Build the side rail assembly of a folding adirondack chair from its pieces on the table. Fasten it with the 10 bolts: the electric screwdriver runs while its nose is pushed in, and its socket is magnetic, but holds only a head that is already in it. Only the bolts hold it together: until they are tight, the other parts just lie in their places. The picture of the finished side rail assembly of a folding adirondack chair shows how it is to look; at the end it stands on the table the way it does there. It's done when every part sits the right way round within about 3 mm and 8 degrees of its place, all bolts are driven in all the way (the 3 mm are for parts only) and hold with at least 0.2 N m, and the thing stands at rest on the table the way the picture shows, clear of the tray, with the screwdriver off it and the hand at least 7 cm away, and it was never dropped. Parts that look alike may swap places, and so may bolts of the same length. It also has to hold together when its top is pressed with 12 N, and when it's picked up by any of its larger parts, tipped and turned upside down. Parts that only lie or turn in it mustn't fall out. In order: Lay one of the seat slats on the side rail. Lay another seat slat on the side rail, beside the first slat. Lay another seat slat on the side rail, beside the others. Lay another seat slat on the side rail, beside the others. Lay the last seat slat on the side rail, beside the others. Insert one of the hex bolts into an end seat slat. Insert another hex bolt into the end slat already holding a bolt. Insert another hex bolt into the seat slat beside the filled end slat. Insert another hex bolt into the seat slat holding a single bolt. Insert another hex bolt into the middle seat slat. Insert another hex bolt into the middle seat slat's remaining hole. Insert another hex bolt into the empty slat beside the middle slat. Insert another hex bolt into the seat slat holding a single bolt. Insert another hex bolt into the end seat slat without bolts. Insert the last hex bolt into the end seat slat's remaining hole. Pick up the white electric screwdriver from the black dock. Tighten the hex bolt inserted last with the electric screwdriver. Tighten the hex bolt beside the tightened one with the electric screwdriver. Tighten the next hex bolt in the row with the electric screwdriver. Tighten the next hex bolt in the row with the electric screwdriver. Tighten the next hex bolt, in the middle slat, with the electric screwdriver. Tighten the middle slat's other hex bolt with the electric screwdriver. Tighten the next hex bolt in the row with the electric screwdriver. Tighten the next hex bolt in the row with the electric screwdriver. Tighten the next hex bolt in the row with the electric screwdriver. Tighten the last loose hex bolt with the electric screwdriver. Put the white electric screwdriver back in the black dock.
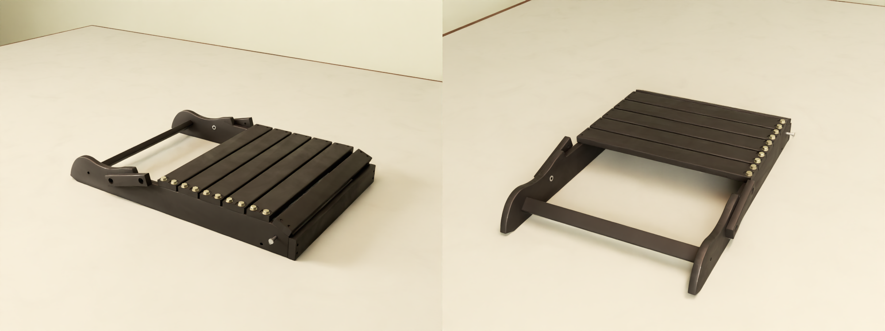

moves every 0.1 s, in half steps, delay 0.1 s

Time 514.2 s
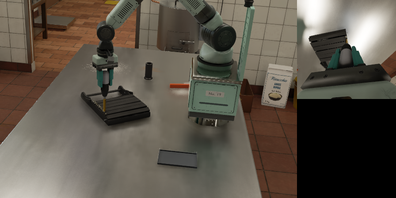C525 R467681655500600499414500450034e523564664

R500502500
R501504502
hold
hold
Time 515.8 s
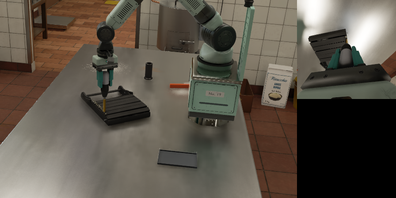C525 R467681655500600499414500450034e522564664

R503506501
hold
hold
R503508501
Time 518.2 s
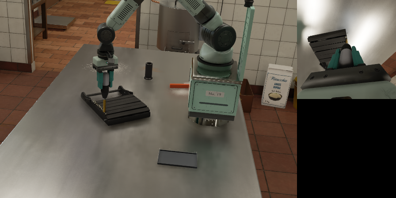C525 R467683655500600499414500450034e522565664

R503508501
hold
hold
hold
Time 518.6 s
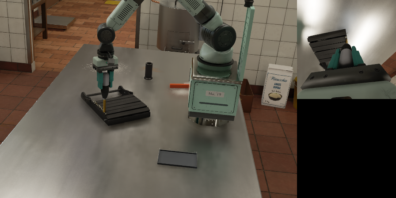C525 R467683655500600499414499450034e522565664

hold
hold
R502508499
hold
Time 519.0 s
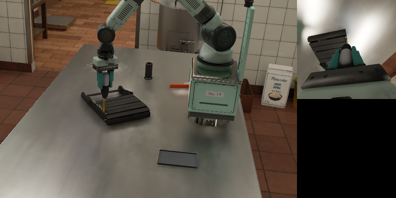C525 R467683655500600499414500450034e522565664

hold
hold
hold
hold
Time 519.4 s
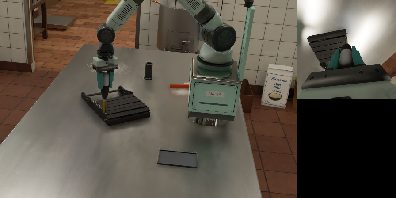C525 R467683655500600499414500450034e522565664

hold
R503508501
hold
hold
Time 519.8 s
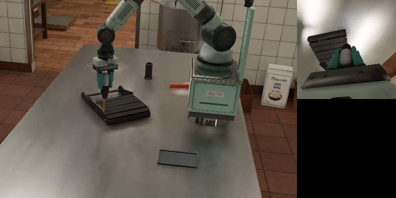C525 R467683655500600499414499450034e522565664

hold
hold
hold
hold
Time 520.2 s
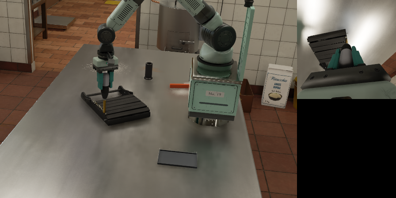C525 R467683655500600499414499450034e522565664

R502508499
hold
R503508501
R503506501
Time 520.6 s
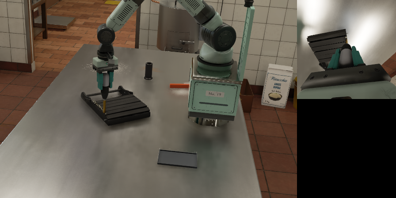C525 R467683655500600499414500449034e522565664

hold
hold
hold
hold
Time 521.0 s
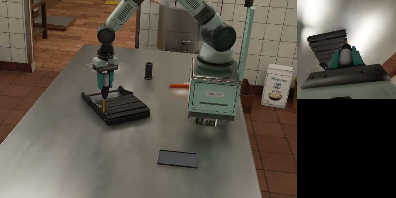C525 R467683655500600499414499450034e522565664

hold
hold
hold
Re500508479
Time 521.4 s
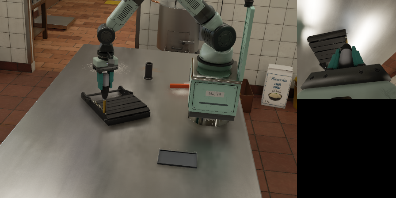C525 R467683655500600499414499450034e522565664

hold
hold
R503502501
R507500505498500504500
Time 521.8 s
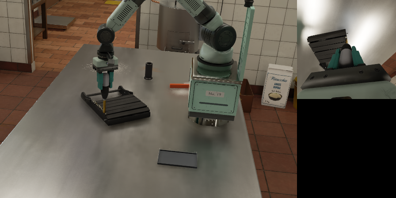C525 R467683655500600499414500450034e522565661

R515500510494500510500
R522502515489500518500
R530506517485500522500
R531508519484500525500
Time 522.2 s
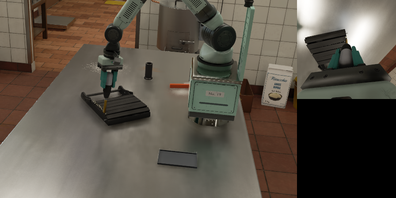C525 R470683657489599492415486450034e525561666

R531512519484500525500
R529512518484500525500
R525512516489500520500
R517506509492500514500
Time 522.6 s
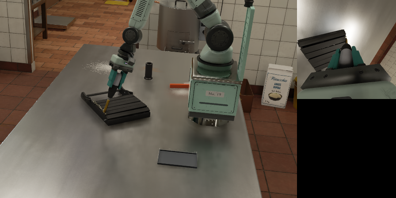C525 R476685660468593481420462453034e527557686

R506496503
R496488500503500494500
R487480501511500482500
R477478499514500476500
